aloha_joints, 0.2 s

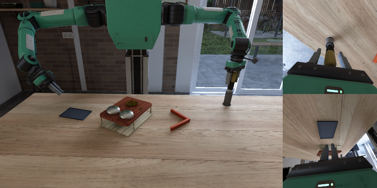R joints 57 85 -88 108 -56 52 -91, 420 -387 129, 1 65 -76, -100 1 0, 10. L joints 93 111 -115 121 77 -72 45, 291 570 152, -1 -1 -100, 53 -85 0, 60. Torso joints 697. Base. Camera 1284 92 537, -90 -4 -43, -4 100 -1
[1.623, 1.931, -2.007, 2.117, 1.349, -1.256, 0.777, 0.55, 1.002, 1.480, -1.541, 1.879, -0.973, 0.910, -1.582, 0.09, 0.697, 0.000, 0.000, 0.000]

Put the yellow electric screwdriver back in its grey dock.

[1.630, 1.940, -1.990, 2.125, 1.358, -1.280, 0.774, 0.55, 1.004, 1.482, -1.539, 1.881, -0.973, 0.913, -1.579, 0.09, 0.695, 0.000, 0.000, 0.000]
